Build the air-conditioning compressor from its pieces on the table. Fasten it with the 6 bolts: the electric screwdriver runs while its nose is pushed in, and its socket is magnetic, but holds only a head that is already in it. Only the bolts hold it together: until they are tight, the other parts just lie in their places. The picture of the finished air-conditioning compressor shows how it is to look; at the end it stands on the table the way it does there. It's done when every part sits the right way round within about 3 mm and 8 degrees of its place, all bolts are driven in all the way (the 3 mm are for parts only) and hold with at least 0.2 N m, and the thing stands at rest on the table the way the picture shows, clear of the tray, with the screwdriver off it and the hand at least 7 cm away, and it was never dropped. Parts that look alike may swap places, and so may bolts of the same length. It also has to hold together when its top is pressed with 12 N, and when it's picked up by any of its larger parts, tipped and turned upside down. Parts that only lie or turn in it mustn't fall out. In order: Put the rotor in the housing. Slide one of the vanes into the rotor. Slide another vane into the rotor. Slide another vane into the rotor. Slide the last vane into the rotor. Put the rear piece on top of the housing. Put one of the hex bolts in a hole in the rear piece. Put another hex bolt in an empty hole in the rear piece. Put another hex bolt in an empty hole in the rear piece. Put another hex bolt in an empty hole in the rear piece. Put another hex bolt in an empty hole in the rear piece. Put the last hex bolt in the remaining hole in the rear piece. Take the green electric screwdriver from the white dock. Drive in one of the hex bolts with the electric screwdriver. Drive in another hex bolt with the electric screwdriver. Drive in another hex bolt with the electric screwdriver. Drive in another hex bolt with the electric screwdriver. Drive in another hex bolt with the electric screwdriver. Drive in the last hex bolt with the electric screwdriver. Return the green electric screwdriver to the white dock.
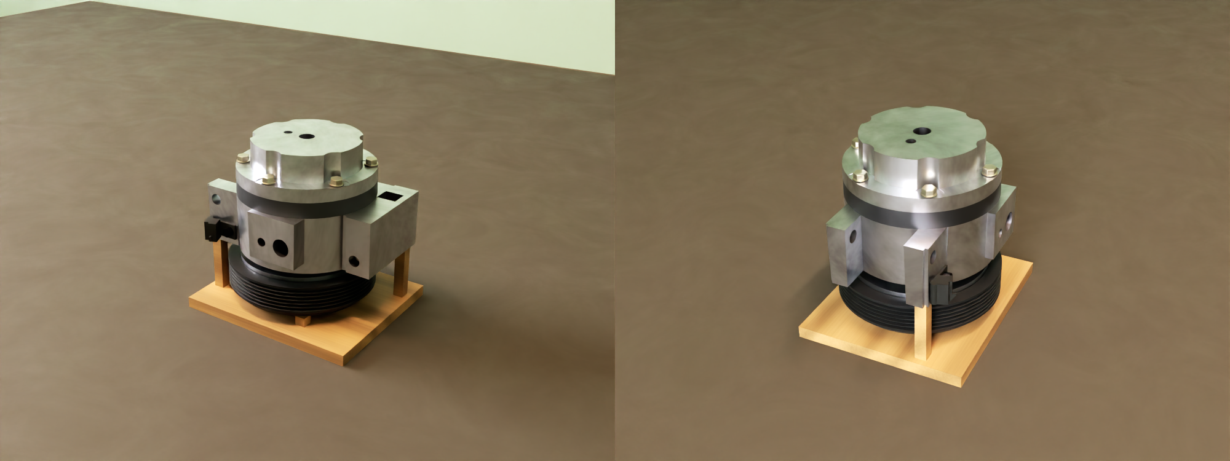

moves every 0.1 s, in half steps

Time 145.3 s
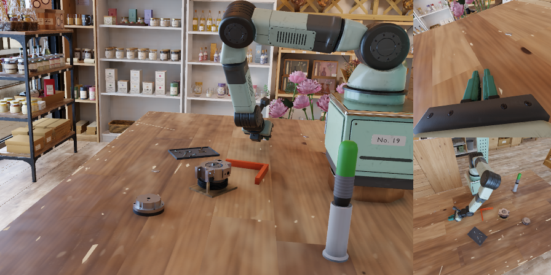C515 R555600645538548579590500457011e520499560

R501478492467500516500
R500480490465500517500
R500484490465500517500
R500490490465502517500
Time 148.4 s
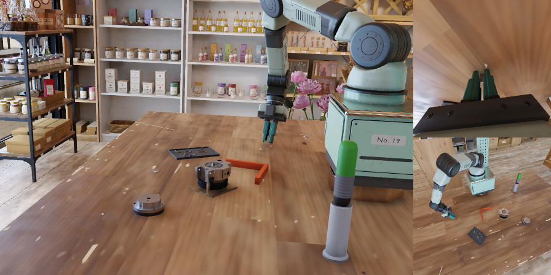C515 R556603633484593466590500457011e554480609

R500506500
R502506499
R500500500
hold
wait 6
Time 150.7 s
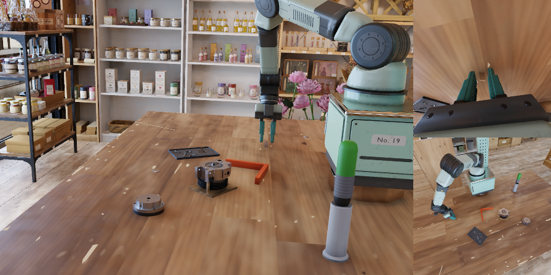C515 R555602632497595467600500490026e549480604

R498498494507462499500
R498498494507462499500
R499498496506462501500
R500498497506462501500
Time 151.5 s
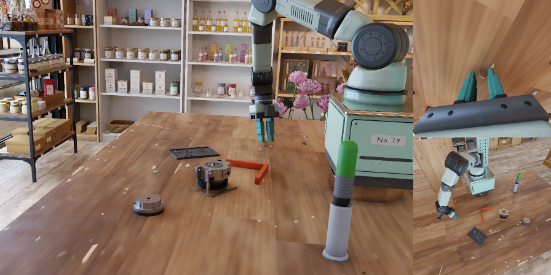C515 R554602630511597478589500545026e545477598

R503498498505462503500
R503500498505462503500
R500498497505462503500
R502498499505462503500e497490490
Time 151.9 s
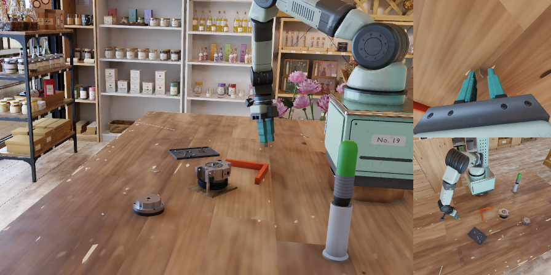C515 R555601630513598485575500566026e545474596

R504498499504462505500
R506500498502464503500
R504498499502468503500e502492496
R502498499502474503500
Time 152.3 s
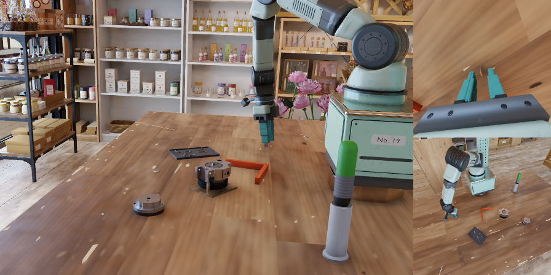C515 R556601630514599491553500585026e546471595

R503498500502480503500e499494496
R502500499501486502500
hold
hold
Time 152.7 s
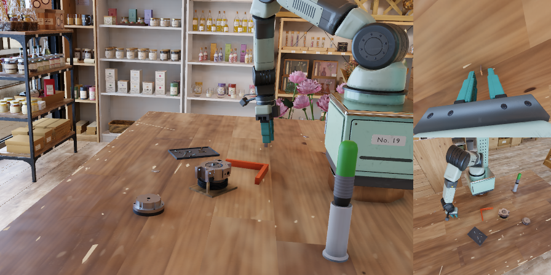C515 R556601630513599494543500590026e545471595

hold
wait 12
R500500500500500500486
R501502502
hold
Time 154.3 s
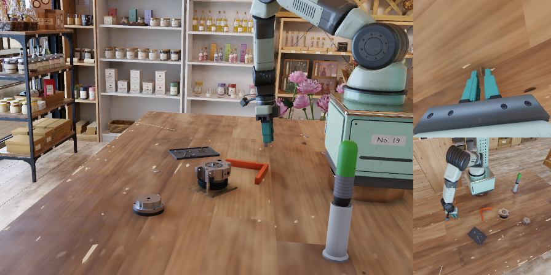C515 R556601630513599494543500590012e545471595

R498502501
R498502501500500500488
hold
hold
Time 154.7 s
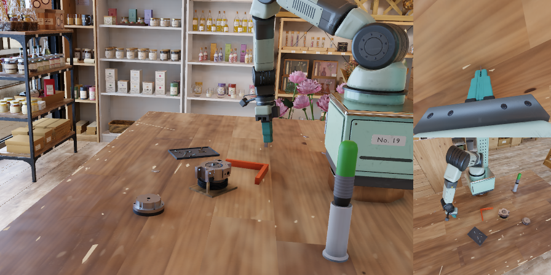C515 R556601630513599494543500590001e545471595

hold
hold
hold
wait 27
R499500498
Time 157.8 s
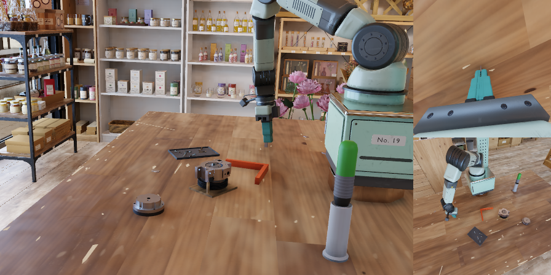C515 R556601630513599494543500590001e545471595

R499488496500502500500
R497472490
R488466466500504500500
R479468438500506500500
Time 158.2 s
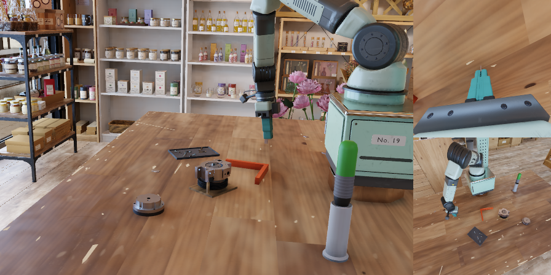C515 R555597628513599494544500590001e545467591

R473466414500510500500
R468462401499512498500
R463462392499512498500
R462468393499510498500
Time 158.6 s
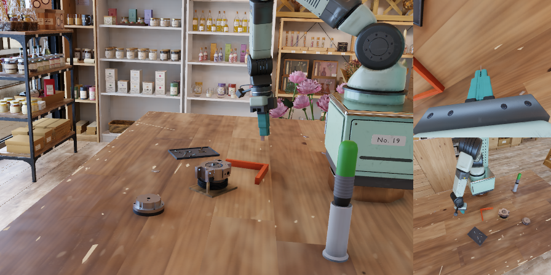C515 R548589606513599493552500586001e542457575

R458474395499510498500e491468418
R457478394499510498500
R456486395497508500500
R451492396496508498500
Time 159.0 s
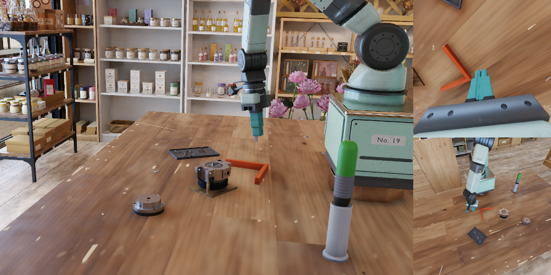C515 R540585587513599492557499582001e540452557

R451494399498508497500
R451494396498506497500
R451494396494506499500
R448494396493506501500
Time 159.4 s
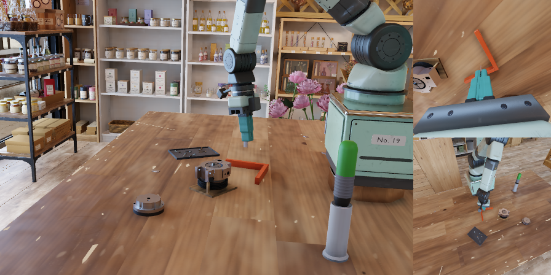C515 R529583562514598488562500579001e539451539

R444494394490506503500
R445494398489506506500
R446490400488504507500
R448488398487504506500
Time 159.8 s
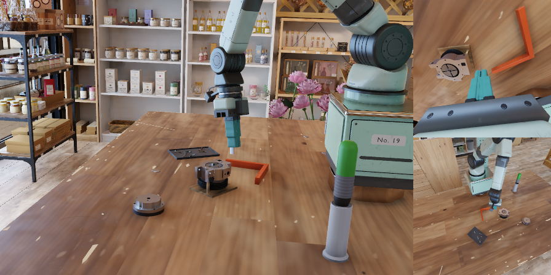C515 R518582540511598481564508576001e540451529

R453490407487504506500
R463494420488504507500
R476508450492502506500
R488520479
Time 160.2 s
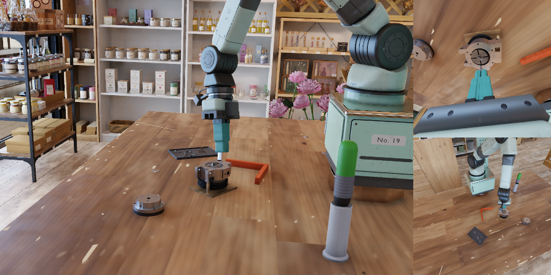C515 R509581524506596473566516574001e541452524

R498520497
hold
hold
hold
R500500500
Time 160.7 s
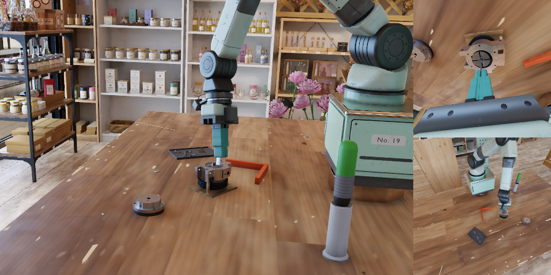C515 R509583523506596473566517574001e539454524

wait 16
R500502500
R501504502
R500506503499502498500
R500506503
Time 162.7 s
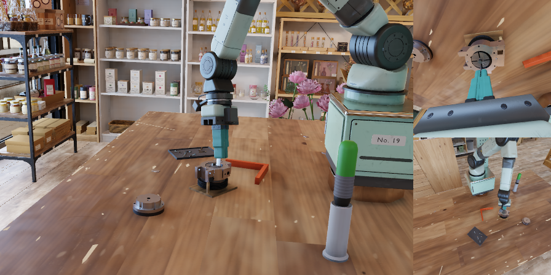C515 R509584523506596472566517573001e538454525

R498504501500500500500
R499504498
hold
R500500500
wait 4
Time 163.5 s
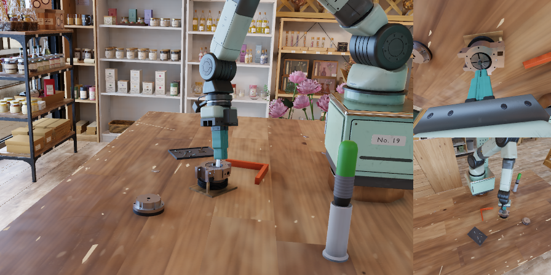C515 R509585523506596472566517573001e538455525

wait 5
R501500502
R502502503
R501502502503500498500
R500502500509500493500
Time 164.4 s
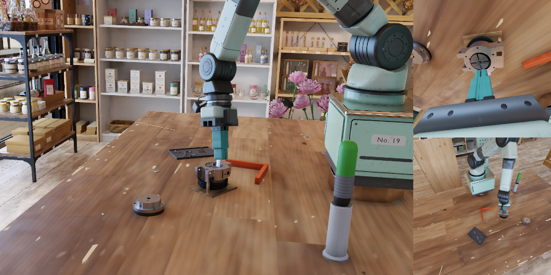C515 R509585524507596474566515573001e538455524

R499502498514498489500
R499502498513498487500
R499502498513498490500
R499504498515500496500
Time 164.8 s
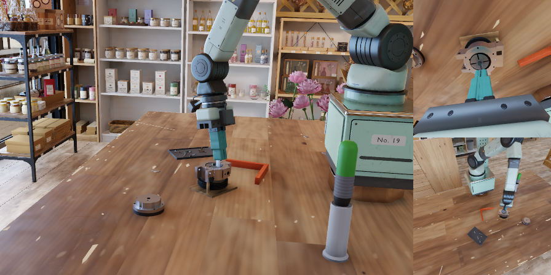C515 R509585523515597483566503575001e539458515

R499504498514500502500
R500502497512500506500
R500502497508500507500
hold
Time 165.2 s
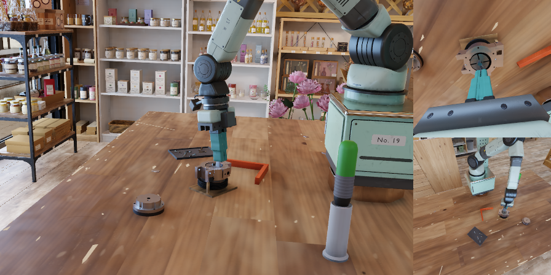C515 R509586523511599491566499575001e541458510

hold
hold
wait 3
Re503504488
hold
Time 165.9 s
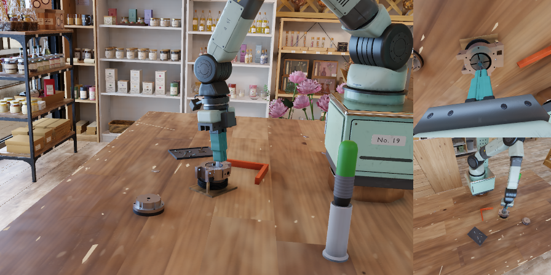C515 R509586523511599491566500575001e541458509

R500502500
R498504501
R500508500
R502508499
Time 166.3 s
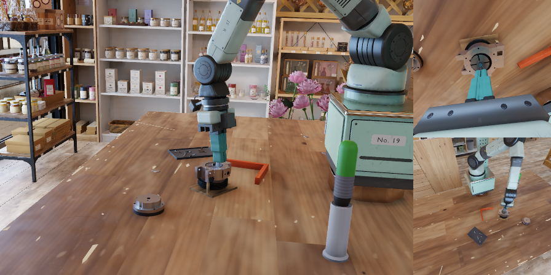C515 R509586523511599491566500575001e541459508

R502510499
R500510500
R500510500
R500508500
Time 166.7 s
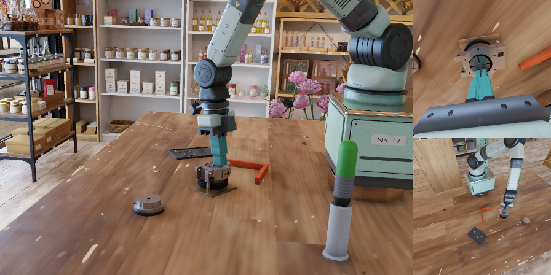C515 R509588523511599491566500575001e540461508

R500506500
hold
hold
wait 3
R500500500501500502514
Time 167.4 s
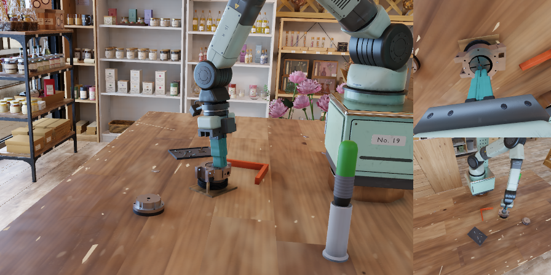C515 R509589523511599491566500575001e539461508

R500500500501500502509
R500500500500500500500
hold
hold
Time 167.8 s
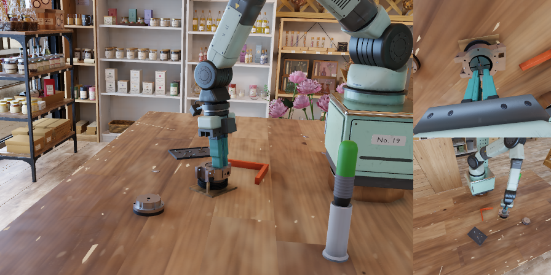C515 R509589523511599491566500575009e539461508

hold
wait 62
R500492500
R502476503
R501462514498502501505
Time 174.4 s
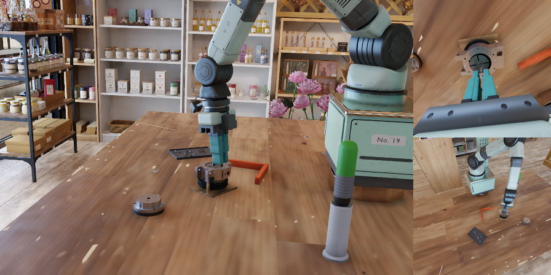C515 R509586523511599491566500575009e541459508

R497454535494504502500
R495446558491506505510
R491440573491508507500
R490434584489510509505
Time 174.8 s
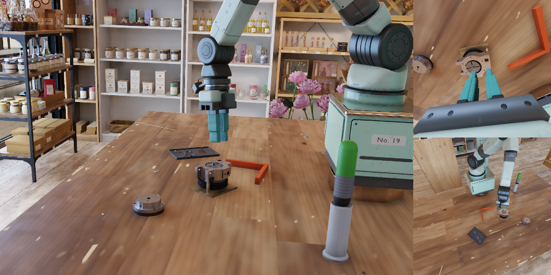C515 R508574536506599484570507571024e544451518

R490436587487510510500
R492440590487510510500
R499446595489510511500
R505454597491510515503
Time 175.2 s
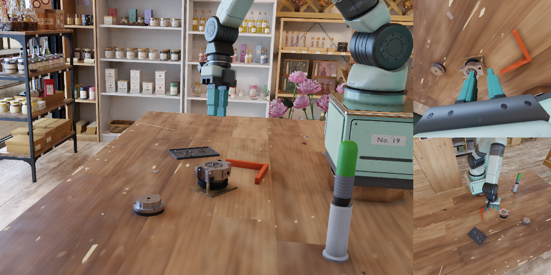C515 R506562556496597475574520565027e548443534

R512462603492512516500
R516470602492512519500
R519478605496512521500
R521482608499512524500
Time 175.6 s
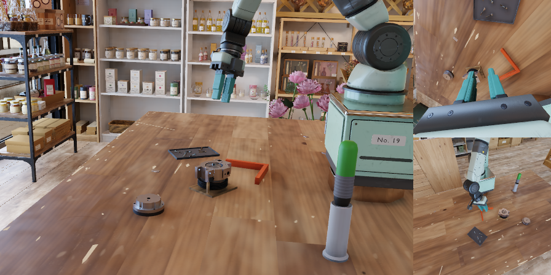C515 R509556575482594472575532558027e553439549

R525488610501514524500
R530492603504514525500
R540496606508514527500
R545500602513514526500
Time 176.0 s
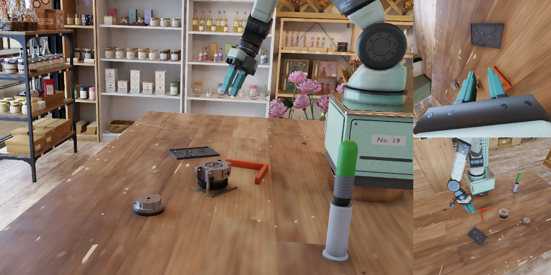C515 R517554601459589479573546551027e558438564

R548506603514514524500
R552510602517516522500
R559516598522516521500
R567520592525516519500e516518556
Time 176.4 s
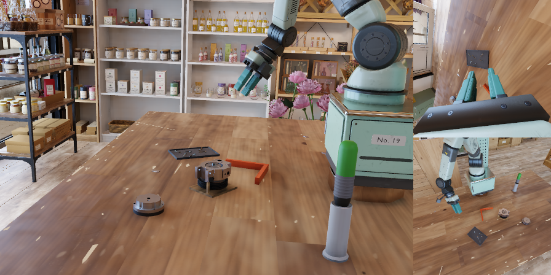C515 R529557622443582496571551549027e563440578

R570522585528516516500
R574524584530516515500
R574526582531516514500
R575530579534516511500
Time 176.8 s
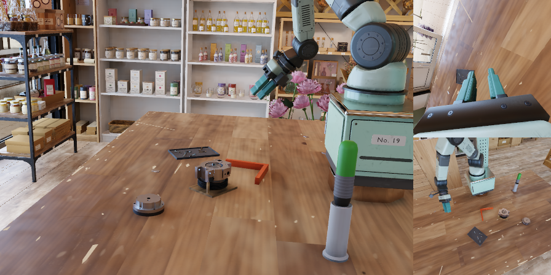C515 R545562640436574521571547552027e566446590

R574536574535516508500
R578542571535518506500
R585544563536518500500
R587546556536518497500
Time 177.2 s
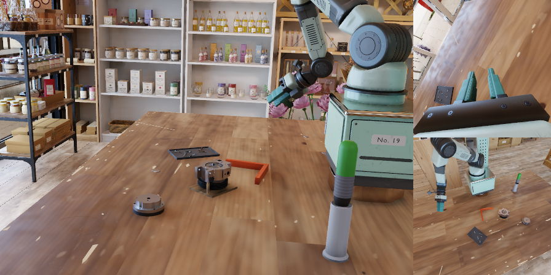C515 R562571655439564547577535553027e567459605

R588552550536518494500
R587556546535518493500
R591558541537518492500
R590556536535518490500
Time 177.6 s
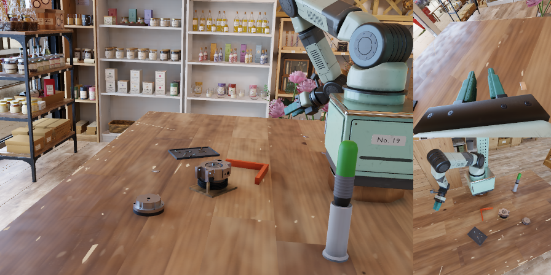C515 R581582664449551569585517550027e569479618

R591556535534516488500
R584554533531512491500
R573556529527510492500
R550550522518506494500
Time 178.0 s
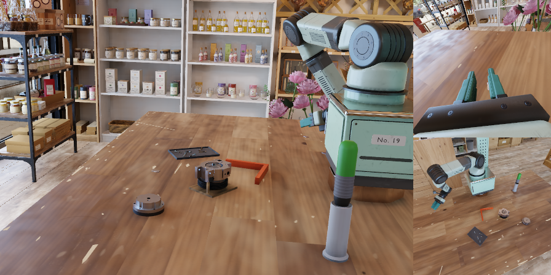C515 R597593670458540582589503545027e577501627

R523542510
R504528502
R500514500500502500500
R500504500
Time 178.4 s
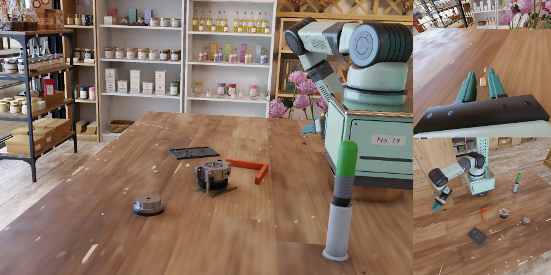C515 R600599672460537584590500543027e579509629

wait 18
R500500500500500500503
R500502500
R499506498500500500495
R499510498
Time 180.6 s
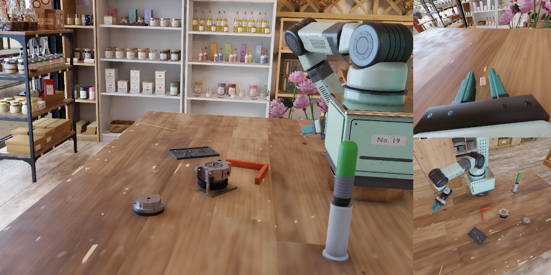C515 R600600671460537584590500543025e579510628

R498510501500500500495
R498508501
R498508501
R500508500
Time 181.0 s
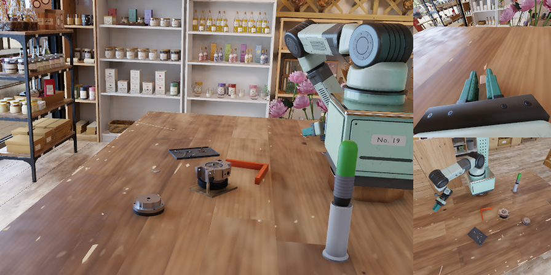C515 R599602671460537584590500543020e579511629

hold
R500504500
R500506500
R500506500
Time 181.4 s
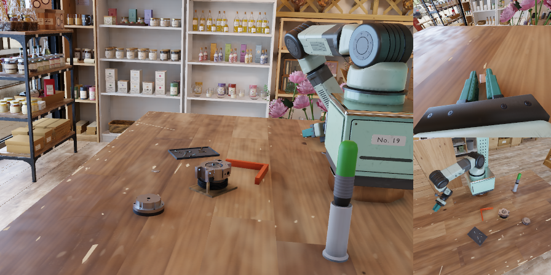C515 R599603671460537584590500543020e579512629

R500504500
R500500500
hold
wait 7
R501502502500500500497
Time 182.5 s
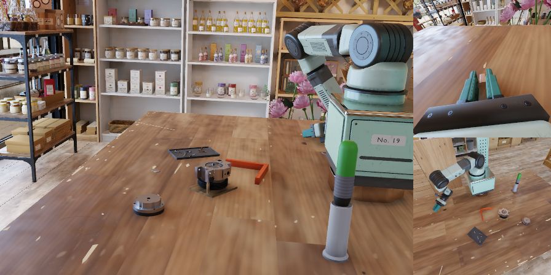C515 R599603671460537584590500543020e579513629

hold
R501502502500500500497
hold
R500502500500500500497
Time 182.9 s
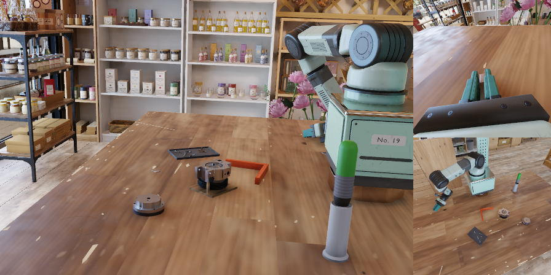C515 R599603671460537584590500544014e579513629

hold
R500502500499502498497
hold
hold
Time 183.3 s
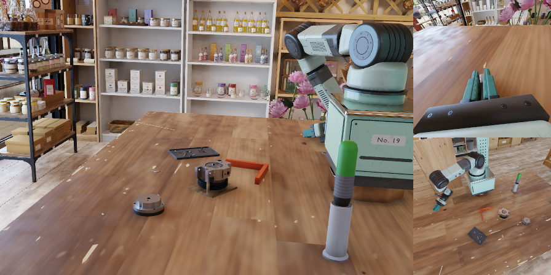C515 R599603672460537584590500543011e579512629

hold
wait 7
Re406574455
hold
R494502499500498500500
